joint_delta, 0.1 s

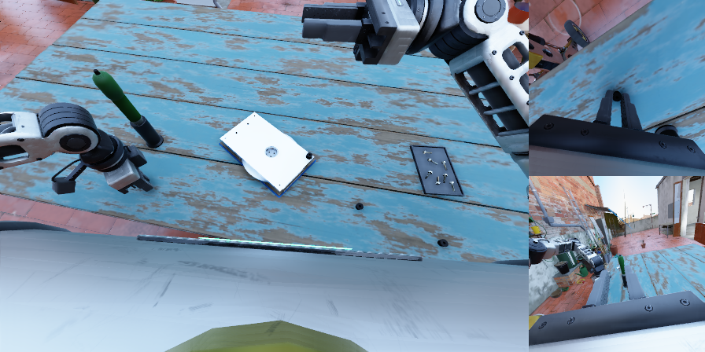R joints 43 44 -38 108 133 -50 119, 421 -38 1076, 0 100 0, 100 0 0, 27. L joints 39 82 -70 130 65 -71 1, 279 317 779, 0 0 -100, 77 64 0, 15. Torso joints 376. Base. Head 4 64. Camera 102 4 1227, 44 3 -90, 7 -100 0

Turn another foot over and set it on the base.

L504503503505505495500485 B500500500
